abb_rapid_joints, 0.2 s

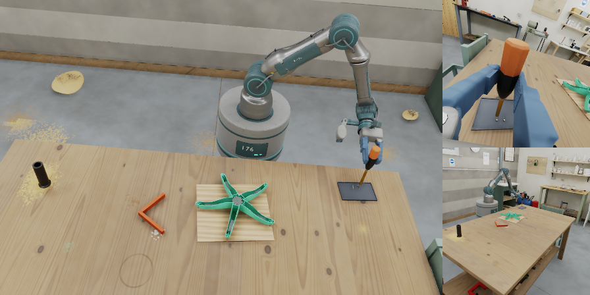R joints -78 40 118 -91 75 -23, 371 440 172, 97 -9 -24, -9 -100 0, 31. Torso joints 110. Base. Camera 1503 -129 1283, -71 -1 -70, -6 100 6
MoveAbsJ [-77.7,39.6,117.7,-90.6,74.5,-23.2], vmax, fine, tool0;
g_MoveTo 31.0;
Set_torso [110.0];
Set_base [0.0,0.0,0.0];

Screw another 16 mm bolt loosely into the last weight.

MoveAbsJ [-78.3,40.7,118.0,-90.5,74.8,-21.7], vmax, fine, tool0;
g_MoveTo 21.8;
Set_base [0.0,0.2,0.0];
